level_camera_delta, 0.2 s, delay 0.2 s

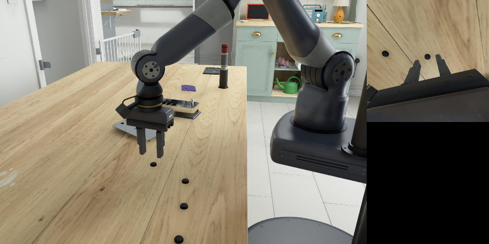R -85 385 739, 0 100 1, -93 -1 38, 40. Base. Camera 429, 0 38 93, 100 0 0

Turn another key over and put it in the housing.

R500508498500500500498
